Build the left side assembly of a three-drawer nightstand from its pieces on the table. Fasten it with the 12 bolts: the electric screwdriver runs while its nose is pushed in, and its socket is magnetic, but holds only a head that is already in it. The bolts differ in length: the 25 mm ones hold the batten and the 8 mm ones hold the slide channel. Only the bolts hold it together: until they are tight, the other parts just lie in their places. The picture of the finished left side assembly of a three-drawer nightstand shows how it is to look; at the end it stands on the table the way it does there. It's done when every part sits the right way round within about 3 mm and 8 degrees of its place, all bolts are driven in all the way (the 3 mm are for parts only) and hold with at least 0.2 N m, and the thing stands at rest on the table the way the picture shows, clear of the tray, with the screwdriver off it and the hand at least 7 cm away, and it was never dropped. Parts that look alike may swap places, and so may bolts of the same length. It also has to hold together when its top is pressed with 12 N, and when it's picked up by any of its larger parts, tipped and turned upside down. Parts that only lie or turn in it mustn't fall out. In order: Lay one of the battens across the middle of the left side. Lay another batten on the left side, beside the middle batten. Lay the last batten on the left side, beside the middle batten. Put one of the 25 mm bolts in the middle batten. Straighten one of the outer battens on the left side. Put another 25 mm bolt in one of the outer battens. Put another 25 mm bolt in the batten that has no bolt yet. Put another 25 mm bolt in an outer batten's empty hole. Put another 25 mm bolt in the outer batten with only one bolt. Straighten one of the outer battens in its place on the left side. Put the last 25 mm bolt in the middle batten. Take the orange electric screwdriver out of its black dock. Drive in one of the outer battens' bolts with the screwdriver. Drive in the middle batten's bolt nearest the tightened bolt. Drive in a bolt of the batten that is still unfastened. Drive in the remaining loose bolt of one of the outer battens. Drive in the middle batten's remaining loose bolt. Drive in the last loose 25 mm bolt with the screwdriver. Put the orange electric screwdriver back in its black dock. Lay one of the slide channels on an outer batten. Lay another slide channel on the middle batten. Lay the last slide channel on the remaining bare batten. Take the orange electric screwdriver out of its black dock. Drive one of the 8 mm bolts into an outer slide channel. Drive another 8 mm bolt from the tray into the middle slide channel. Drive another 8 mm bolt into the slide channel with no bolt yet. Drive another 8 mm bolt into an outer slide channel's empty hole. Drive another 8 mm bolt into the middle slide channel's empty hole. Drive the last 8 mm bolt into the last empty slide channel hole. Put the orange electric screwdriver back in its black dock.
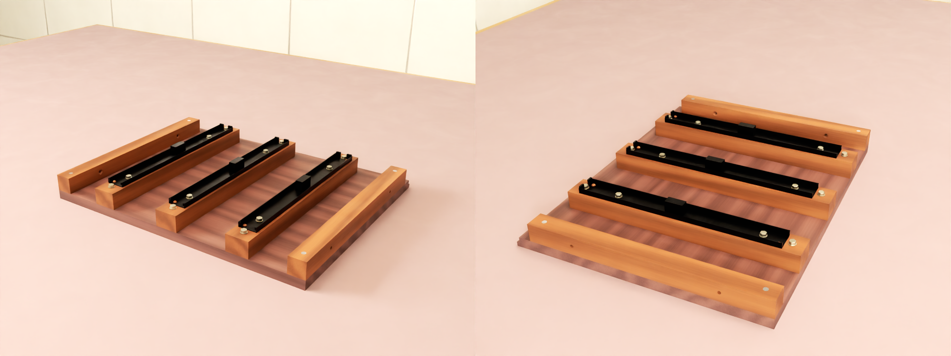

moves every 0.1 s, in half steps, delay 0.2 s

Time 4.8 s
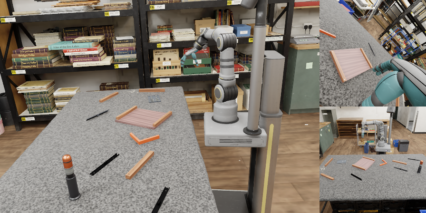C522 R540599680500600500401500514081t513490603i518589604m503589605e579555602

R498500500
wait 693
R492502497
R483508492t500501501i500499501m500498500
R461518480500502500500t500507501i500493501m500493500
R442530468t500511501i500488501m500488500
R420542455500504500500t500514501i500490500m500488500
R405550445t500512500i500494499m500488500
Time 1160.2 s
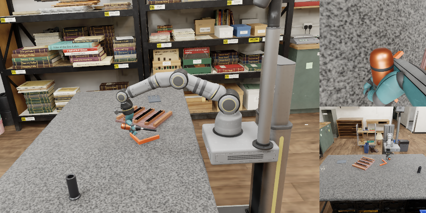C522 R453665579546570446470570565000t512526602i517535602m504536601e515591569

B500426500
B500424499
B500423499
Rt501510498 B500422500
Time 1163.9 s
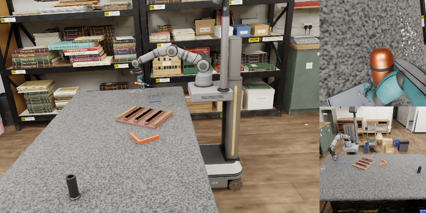C522 R455665779546570445470570565000t512526602i517535603m504536601e517591772

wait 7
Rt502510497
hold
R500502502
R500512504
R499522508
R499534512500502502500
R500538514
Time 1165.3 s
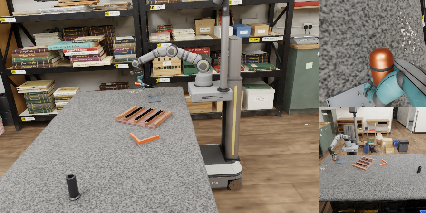C522 R455666779546570445470570565000t512527601i517535603m504536601e517591772

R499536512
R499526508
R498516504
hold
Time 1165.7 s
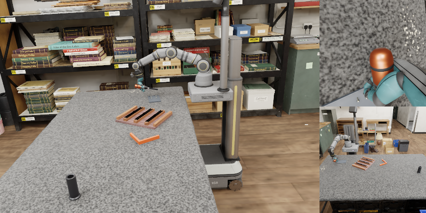C522 R455672781545570445471570565000t512527601i517535602m504536601e516594773

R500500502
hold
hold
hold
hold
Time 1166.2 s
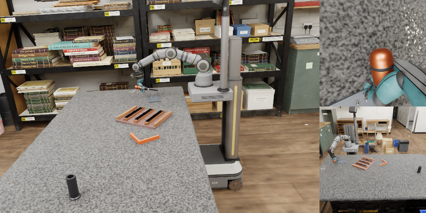C522 R454673781545570445471570565000t512527601i517535602m504536601e515595773

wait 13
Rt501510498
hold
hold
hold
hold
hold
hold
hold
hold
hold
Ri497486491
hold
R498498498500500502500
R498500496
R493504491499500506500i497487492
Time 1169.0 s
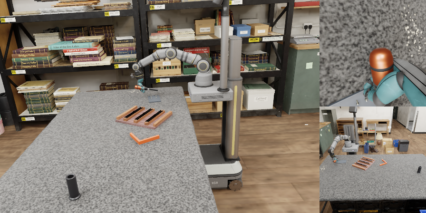C522 R454673781545570445470570565000t512527602i517534602m504536601e515595773

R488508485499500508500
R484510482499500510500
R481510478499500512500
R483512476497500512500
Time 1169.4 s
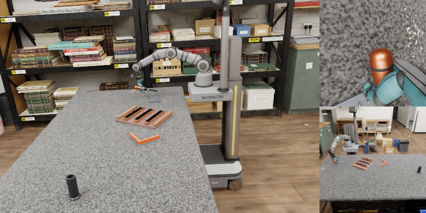C522 R453674780543571445469570565000t512527602i517534602m504536601e515595773

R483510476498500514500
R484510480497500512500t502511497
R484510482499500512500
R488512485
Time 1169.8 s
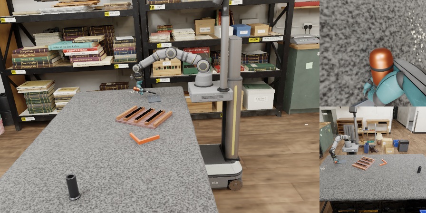C522 R451676776539573444464568564000t512527602i517534602m504536601e515594772

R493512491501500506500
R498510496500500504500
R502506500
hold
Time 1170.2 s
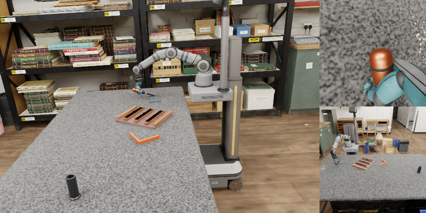C522 R448678774535575444461566564000t512527601i517534602m504536601e515594771

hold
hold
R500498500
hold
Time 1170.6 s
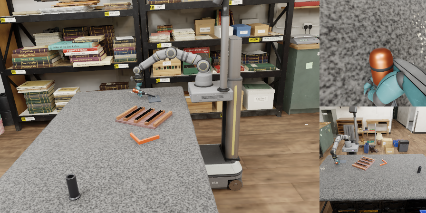C522 R448679773534575444460566564000t512527601i517534602m504536601e515594771

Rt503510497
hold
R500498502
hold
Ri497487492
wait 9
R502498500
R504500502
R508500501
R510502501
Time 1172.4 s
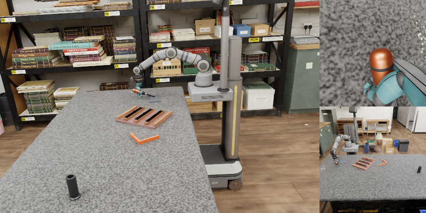C522 R448680773534575444460566564000t512527601i517534602m504536601e515594771

R512502501
R512500501
R514500500
R514498502
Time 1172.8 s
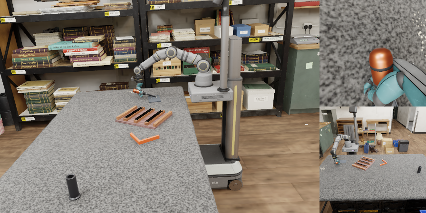C522 R450680773534575444460566564000t512527601i517534602m504536601e516593771

R514498502
R514498502
hold
R508498501
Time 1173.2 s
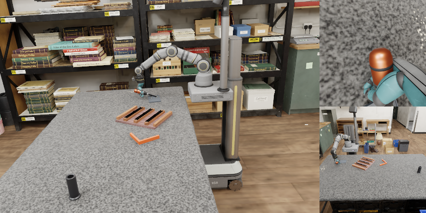C522 R452680774535575444460566564000t512527601i517534602m504536601e517591772

R506498501
R506498501
R506498501i497487493
R506498499
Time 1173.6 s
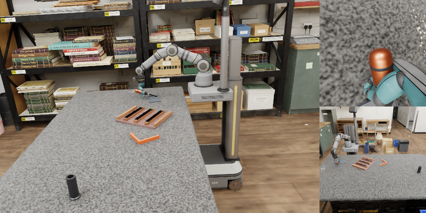C522 R453680774535575444460566564000t512527601i517534602m504536601e517590772

R506498499t502510497
R508496499i497484491
hold
R506496501t501509498
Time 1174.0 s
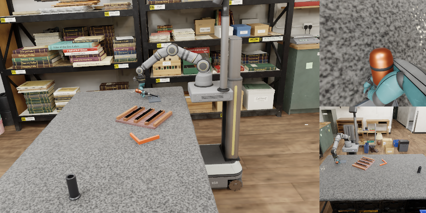C522 R454680774534575444460566564000t513528601i518537604m504536601e518589772

Ri497483490
R500498500
hold
Ri497485491
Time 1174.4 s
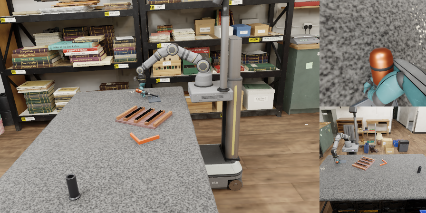C522 R455680774534575444460566564000t513528601i517536603m504536601e518588772

hold
R500498502
hold
hold
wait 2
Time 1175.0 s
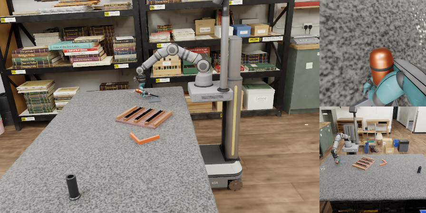C522 R455680774534575444460566564000t513527601i517535603m504536601e518588772

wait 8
R498494500
R496490500
R494484501
R492480503
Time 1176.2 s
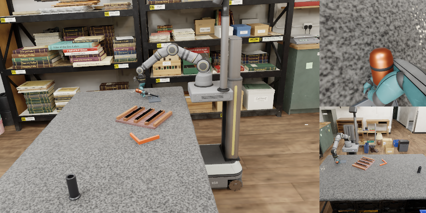C522 R455680774534575444460566564000t513527601i517535603m504536601e518588772

R495476509
R498474516
R503474526
R503476530
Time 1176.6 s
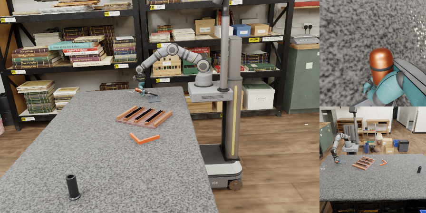C522 R454678774534575444460566564000t513527601i517535603m504536601e518588772

R505480528
R503486522
hold
hold
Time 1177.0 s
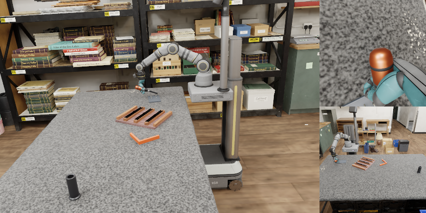C522 R454674778534575444460566564000t513527601i517535603m504536601e519587773

hold
hold
hold
Rt501510498
hold
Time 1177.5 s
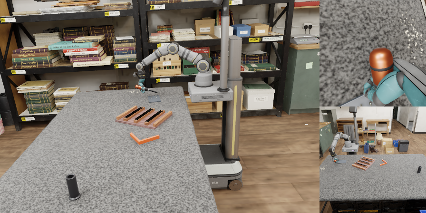C522 R454674779534575444460566564000t513527601i517535603m504536601e520586774

hold
Rt501510497
hold
hold
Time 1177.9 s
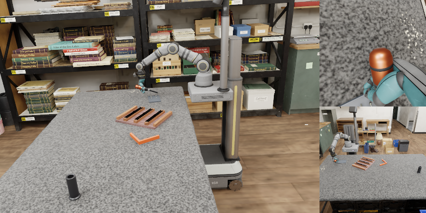C522 R454674779534575444460566564000t512527602i517535603m504536601e519586774

hold
hold
hold
hold
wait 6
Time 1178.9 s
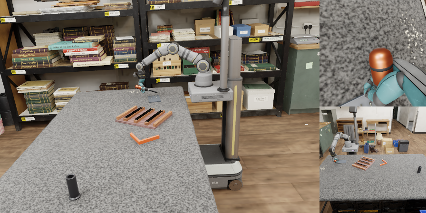C522 R454674779534575444460566564000t512527601i517535603m504536601e520586774

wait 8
Rt502510498
hold
hold
R500496500t502510497
R502490500
R502480498500500502500
R501468490501498506500
R499460478501496512500
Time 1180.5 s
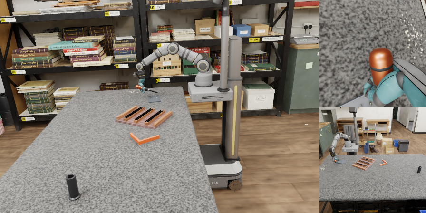C522 R454673779534575444460566564000t512527601i517535602m504536601e520586774

R497454460502492520500
R498452444503488526500
R498454432504486532500
R497456426504486536500
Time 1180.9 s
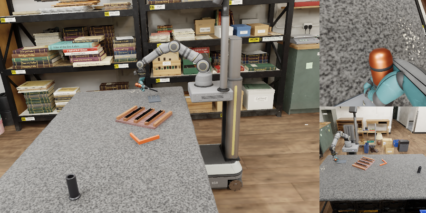C522 R454668776531577444456564563000t512527601i517535602m504536601e522581772

R497460422504488538500
R497462420502488538500
R495464420500490538500
R495466420498490538500
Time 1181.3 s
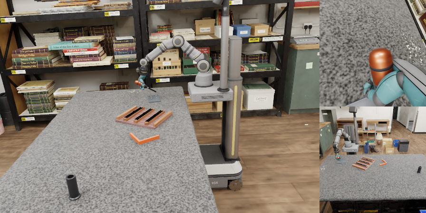C522 R453662765521583448440553561000t512527601i517535602m504536601e529572767

R495468422498492538500
R497470422496492539500
R497470424496494539500
R497472424494494539500
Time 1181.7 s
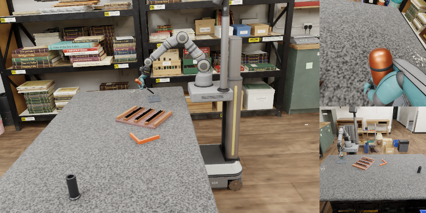C522 R452657753506586449428539557000t512527601i517535602m504536601e536566763

R495474424494496537500
R495474422492496537500
R495476420492496535500
R495478420490498535500
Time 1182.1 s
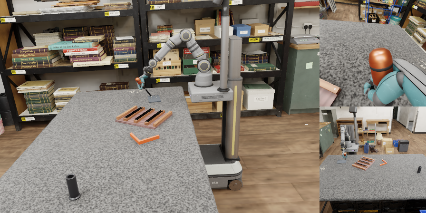C522 R451653740489584447419524554000t512527601i517535602m504536601e541562760

R495480422488498534500
R495480422486500534500
R495478422486500532500
R495478422486500532500
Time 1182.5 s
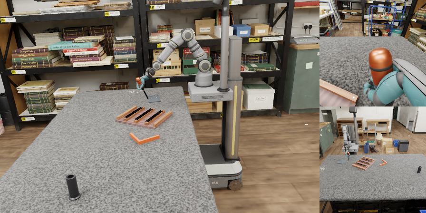C522 R449649727475578442415510552000t512527601i517535602m504536601e543561755

R495478424485502530500
R495478424483502530500
R496478428483504526500
R497478436485504524500
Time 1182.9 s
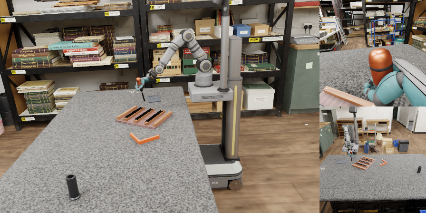C522 R448646715462567437414500551000t512527601i517535602m504536601e542562751

R496482450486502518500
R498486464489502513500
hold
hold
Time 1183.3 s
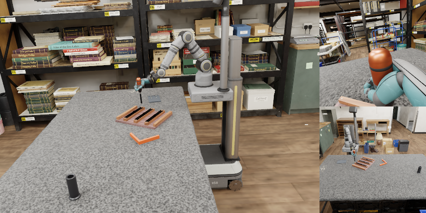C522 R447643704452556432416493553000t512527601i517535602m504536601e540564747

hold
R500498500
hold
hold
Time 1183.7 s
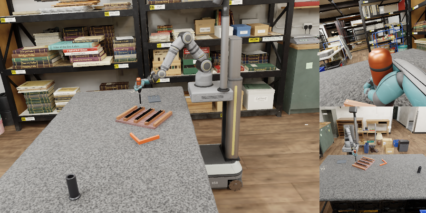C522 R447642701450552431416491554000t512527601i517535602m504536601e539565746

hold
hold
hold
hold
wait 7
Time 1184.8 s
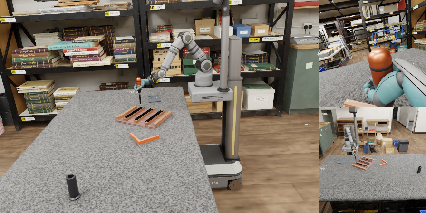C522 R447642701450552431416491554000t512527601i517535602m504536601e539565746

hold
hold
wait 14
R502500502
R504502502
